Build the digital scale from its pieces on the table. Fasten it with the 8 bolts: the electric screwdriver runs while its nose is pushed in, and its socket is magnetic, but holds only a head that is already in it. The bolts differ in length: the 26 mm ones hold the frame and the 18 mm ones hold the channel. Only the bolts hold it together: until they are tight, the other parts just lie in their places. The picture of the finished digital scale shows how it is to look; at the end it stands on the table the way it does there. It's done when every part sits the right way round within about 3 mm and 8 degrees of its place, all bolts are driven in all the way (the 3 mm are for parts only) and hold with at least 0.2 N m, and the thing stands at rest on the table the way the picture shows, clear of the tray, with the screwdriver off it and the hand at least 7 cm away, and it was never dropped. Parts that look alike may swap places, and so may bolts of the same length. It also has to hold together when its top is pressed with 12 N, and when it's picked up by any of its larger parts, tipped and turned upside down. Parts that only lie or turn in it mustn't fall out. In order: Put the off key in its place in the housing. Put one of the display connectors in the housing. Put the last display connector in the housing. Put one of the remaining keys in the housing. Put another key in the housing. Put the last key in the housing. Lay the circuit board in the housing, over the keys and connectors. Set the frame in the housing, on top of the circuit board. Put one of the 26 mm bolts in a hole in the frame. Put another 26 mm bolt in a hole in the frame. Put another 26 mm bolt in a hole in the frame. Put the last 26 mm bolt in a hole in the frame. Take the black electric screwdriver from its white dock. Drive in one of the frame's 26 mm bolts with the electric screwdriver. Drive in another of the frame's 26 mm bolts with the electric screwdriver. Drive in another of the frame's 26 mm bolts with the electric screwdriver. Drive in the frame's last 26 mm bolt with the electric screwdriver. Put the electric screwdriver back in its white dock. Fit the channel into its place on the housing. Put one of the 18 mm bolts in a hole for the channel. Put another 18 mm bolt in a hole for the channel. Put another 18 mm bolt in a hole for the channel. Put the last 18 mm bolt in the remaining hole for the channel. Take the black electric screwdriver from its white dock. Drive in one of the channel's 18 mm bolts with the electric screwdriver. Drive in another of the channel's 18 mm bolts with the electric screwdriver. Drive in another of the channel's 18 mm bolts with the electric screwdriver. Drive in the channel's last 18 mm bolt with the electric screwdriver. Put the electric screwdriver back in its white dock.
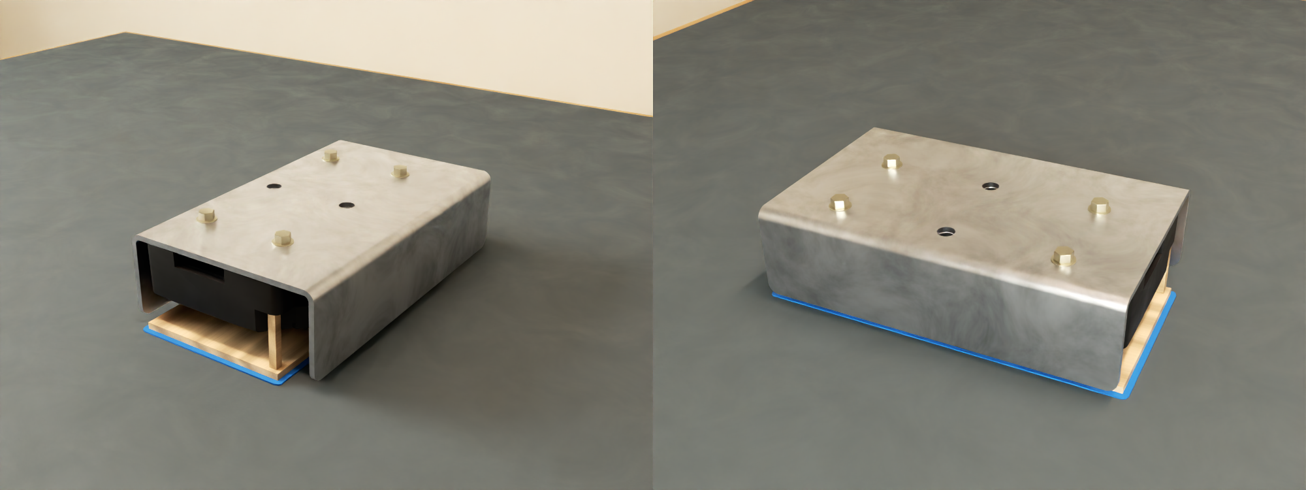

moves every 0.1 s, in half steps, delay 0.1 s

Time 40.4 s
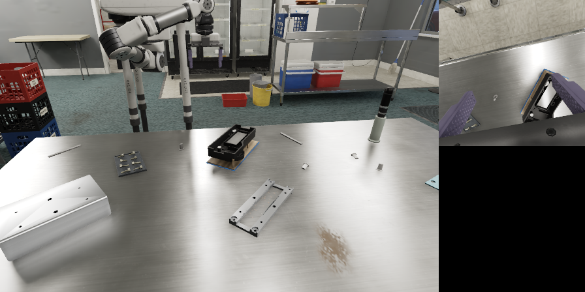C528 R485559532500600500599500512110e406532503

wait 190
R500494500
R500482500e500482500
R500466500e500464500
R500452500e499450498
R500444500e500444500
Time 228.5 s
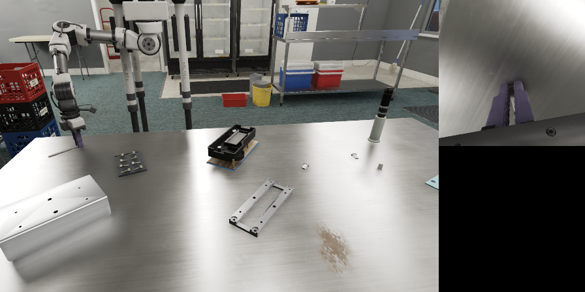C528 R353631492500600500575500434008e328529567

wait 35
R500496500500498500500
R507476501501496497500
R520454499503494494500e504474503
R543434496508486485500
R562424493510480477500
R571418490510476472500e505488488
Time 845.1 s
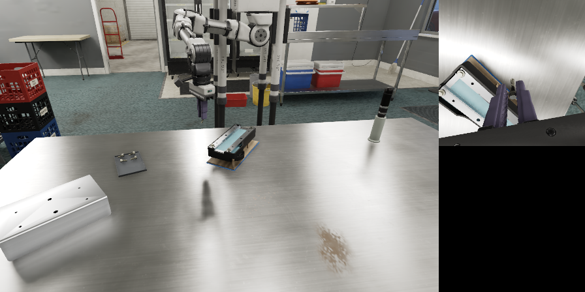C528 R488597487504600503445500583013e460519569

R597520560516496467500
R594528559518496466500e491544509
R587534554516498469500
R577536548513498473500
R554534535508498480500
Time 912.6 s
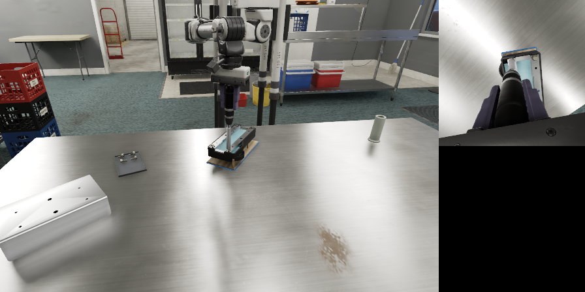C528 R507575451499600499409499541030e477525536

R500500500
hold
R501502502
R500504500
R498506501
R498508501
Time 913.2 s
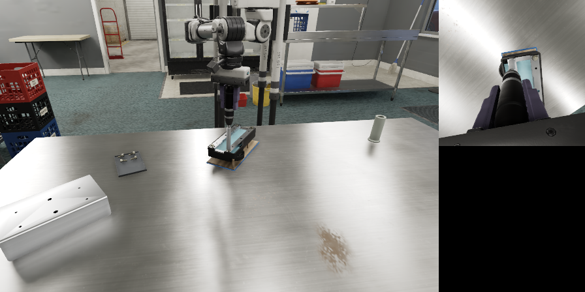C528 R507576451499600499409499541030e477525536

R500510500
R499510498
R500510500
R500510500
R499512498
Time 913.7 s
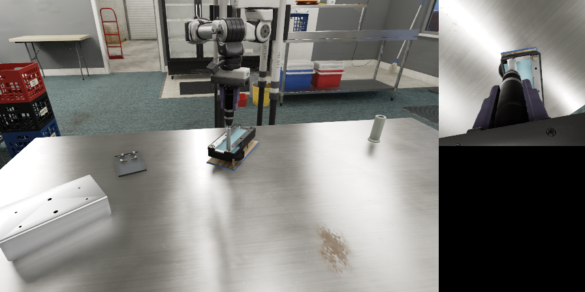C528 R507576452499600500409499541030e477525536

R499514498
R499514498
hold
R497508499
hold
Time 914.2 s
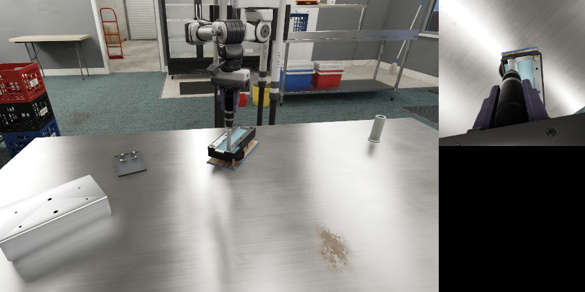C528 R507577451499600500409499541030e477526536

R497510499
hold
hold
hold
R497510499
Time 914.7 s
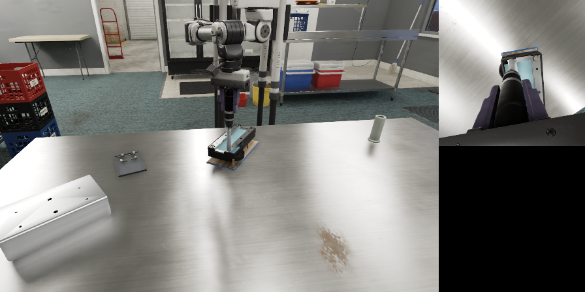C528 R507578451499600500409500541030e477526536

hold
R500508500
R500508500
hold
hold
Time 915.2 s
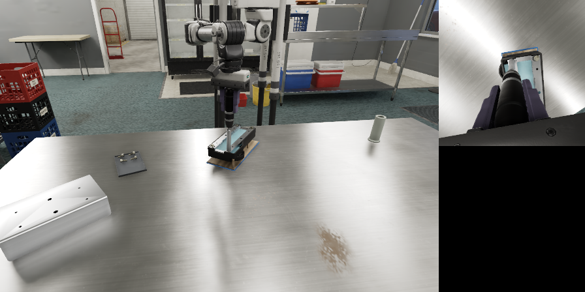C528 R508578451499600499409499541030e477526536

hold
hold
R497508499
hold
R498510501
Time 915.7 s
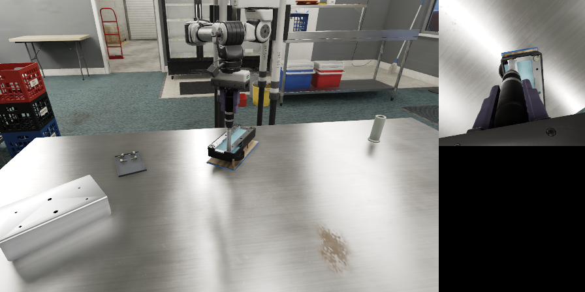C528 R507578451499600499409500541030e477527536

hold
R500508500
hold
hold
R497508499
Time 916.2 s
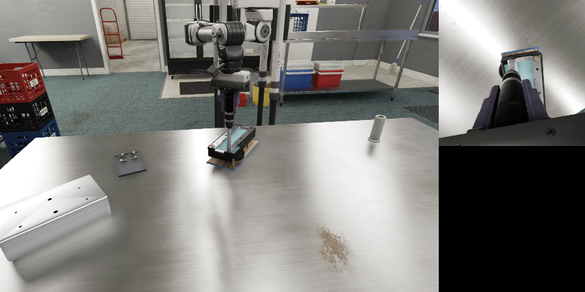C528 R508579451499600499409499541030e477527536

R498508501
hold
hold
R497508499
R499510498
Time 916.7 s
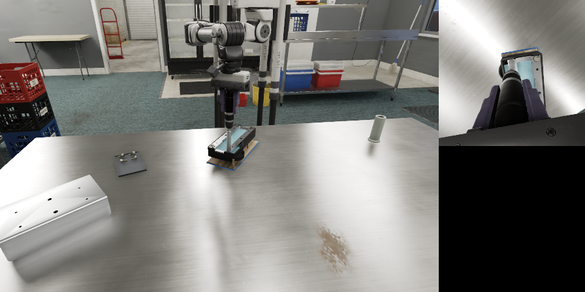C528 R507579452499600499409500541031e476527536

hold
hold
hold
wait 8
R499500498
R499480498e500484500
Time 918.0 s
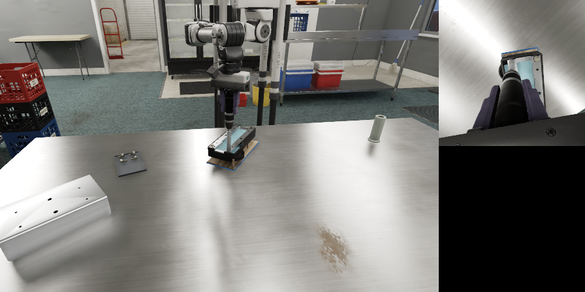C528 R507579451499600499409499541030e477527536

R496460500
R488440504
R473438514
R449450527e476474533
R437476535
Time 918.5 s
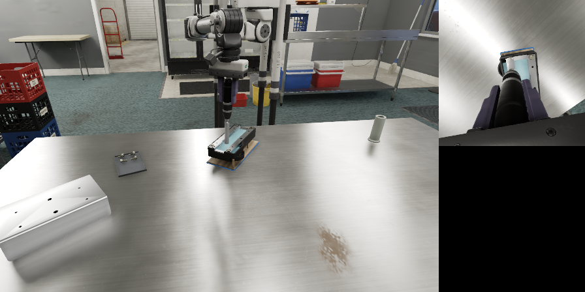C528 R504568453498600499409499541030e474521539

R442510532
R459534521
R477536512
R491526505e495508507
R498516501
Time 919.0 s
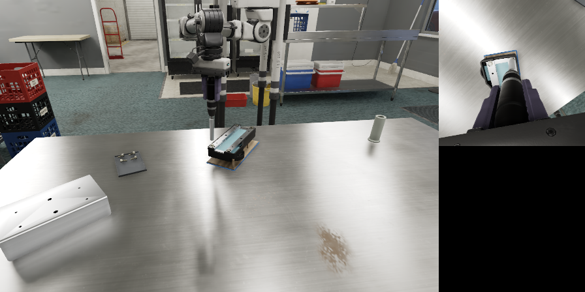C528 R493572459499600499409499541030e469524546

R500506500
hold
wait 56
R500500500
R503502501
R504504503499500498500
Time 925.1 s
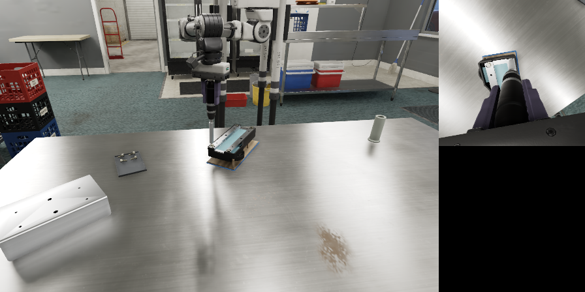C528 R492574459499600499409499541030e469524546

hold
R500502500
R500502500
R500504500
R500504500
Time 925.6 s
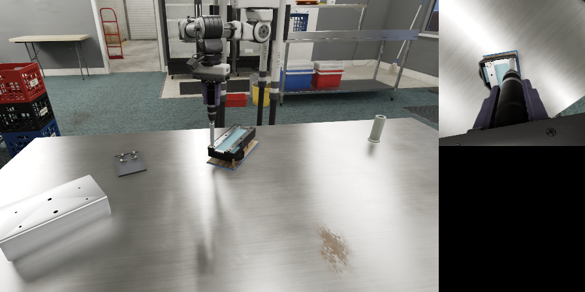C528 R493575459499600499409500541030e469525546

hold
hold
R500504500
hold
R500506500
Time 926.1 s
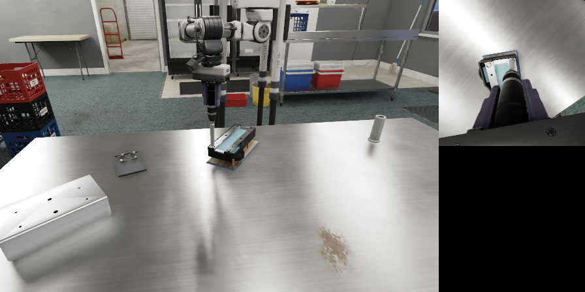C528 R493575459500600499409500541030e469525546

hold
R500508500
R499510498
R499512498
R499512498
R499512498
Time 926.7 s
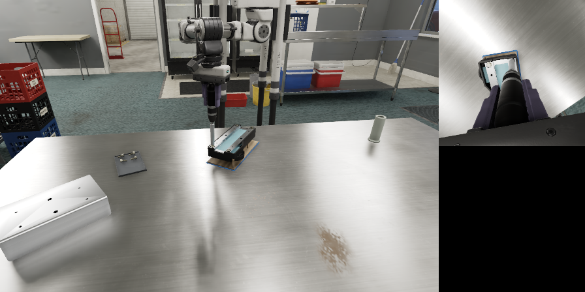C528 R493576459500600500409500541030e469526546

R499512498
R499506498
R499508498
R499510498
R499510498
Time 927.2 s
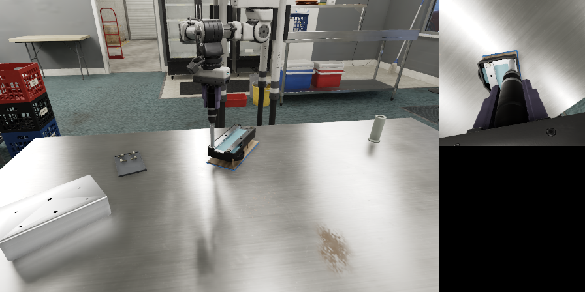C528 R493577459500600500409500541030e469527546

R500510500
hold
hold
R499510498
R499510498500500500500
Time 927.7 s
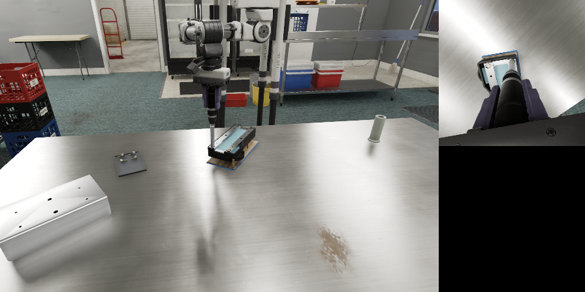C528 R493578459500600499409500541030e469527546

hold
hold
hold
R500508500
hold
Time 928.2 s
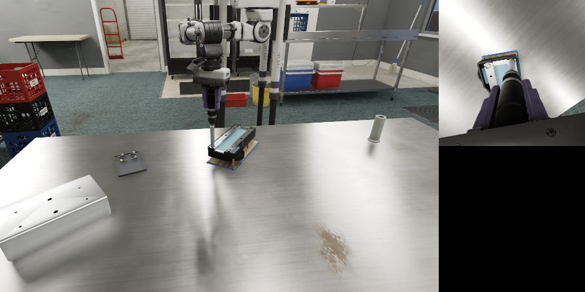C528 R493578459500600500409500541030e469527546

R500508500
hold
R500510500
hold
hold
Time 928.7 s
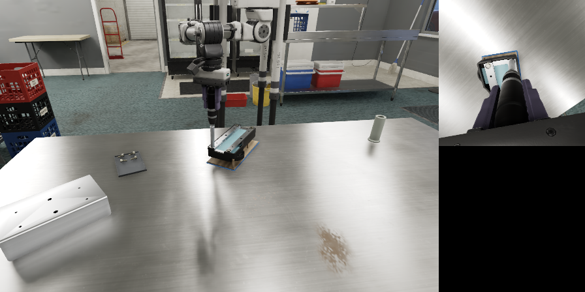C528 R493579459499600499409500541030e469527546

hold
hold
R500510500
hold
hold
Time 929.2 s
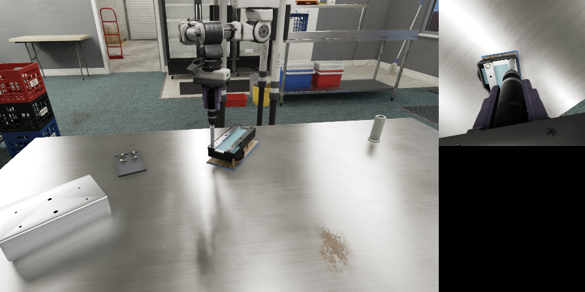C528 R493579459499600499409500541030e469527546

hold
hold
hold
hold
R502508499
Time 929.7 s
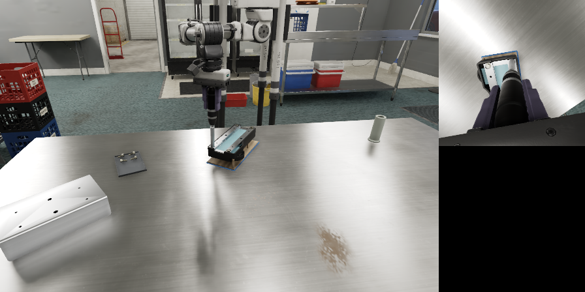C528 R493579459499600499409500541030e469528546

hold
R502508499
R500508500
hold
R499510498
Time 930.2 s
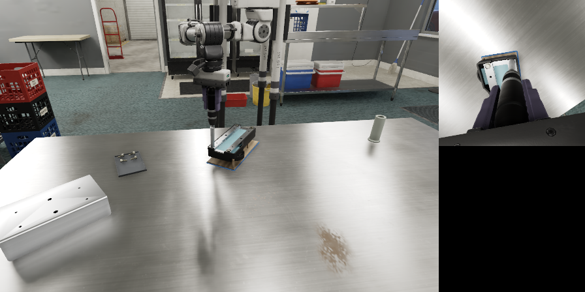C528 R493579459499600499409500541030e469528546

hold
hold
hold
hold
hold
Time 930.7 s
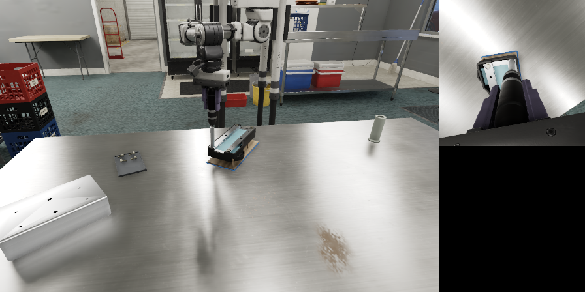C528 R493579459500600500409500541030e469528546

hold
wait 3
R500500500
R500480500e500484500
R503458501
R506438508
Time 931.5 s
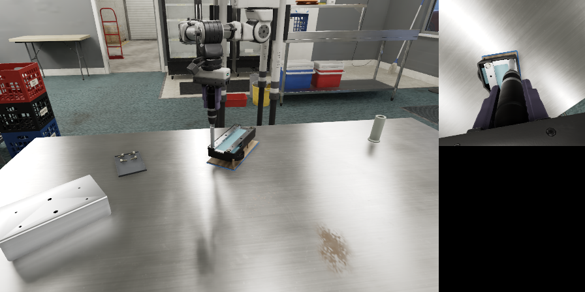C528 R493576459500600500409500541030e469525546

R517436520
R538458543e489478522
R560484559
R573496570
R576498573e484498526
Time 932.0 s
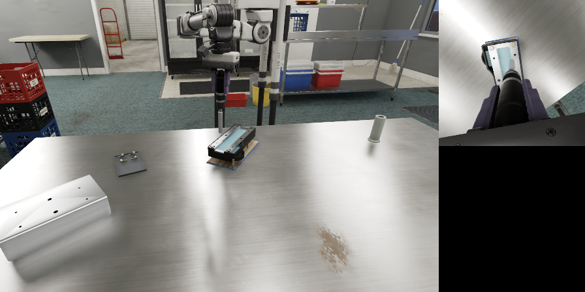C528 R504567470499600499409500541030e466522552

R575498576
R575498576
R575504576e494500514
R574508572
R567516569
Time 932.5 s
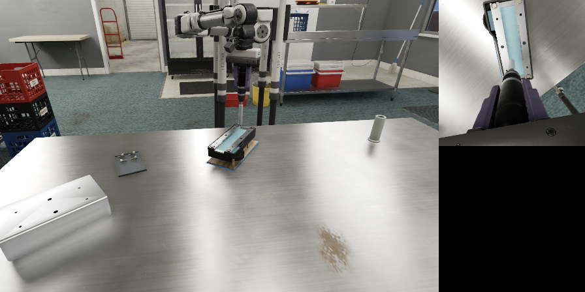C528 R523568490499600499409499541030e464521557

R557522558e498506501
R537528537
R521524518
R508518507
R503510501
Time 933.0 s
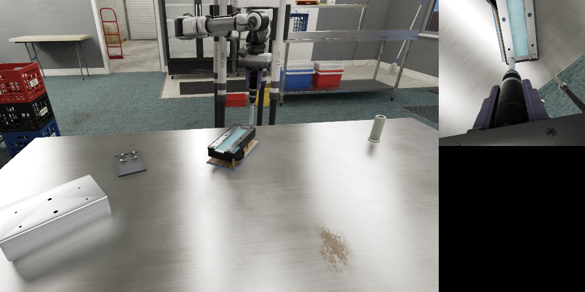C528 R532574499499600500409500541030e464524557

hold
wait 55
R502498499
hold
R502500499
R500502500
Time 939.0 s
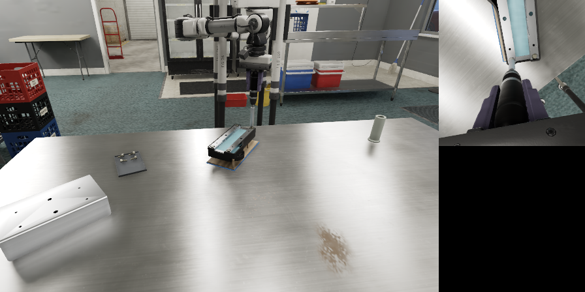C528 R533575498500600500409500541030e464524556

R500504500
R500504500
hold
R500500500
R500502500
